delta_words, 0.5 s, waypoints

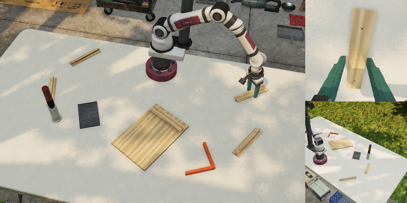R 516 1213 1060, 16 98 7, -45 0 89, 43. Camera 1241, 1 77 63, 100 -1 0

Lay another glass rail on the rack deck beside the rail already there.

R down 5 away 2 cw 1 open 11
